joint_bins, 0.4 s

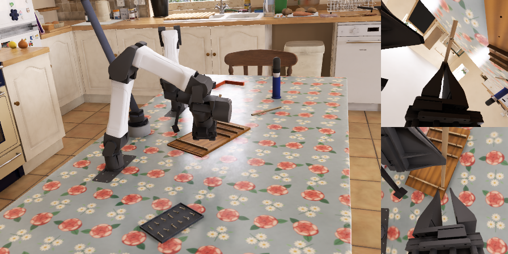R joints 3 15 102 69 50 82, 364 -141 887, -11 63 -77, 99 16 -1, 24. L joints 69 16 114 -4 157 67, 355 -70 889, 97 4 -23, -16 83 -53, 5. Camera 767 -1321 1389, -34 86 -38, 94 34 -7

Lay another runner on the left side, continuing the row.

119 120 130 125 148 73 81 116 138 90 186 93 108 5
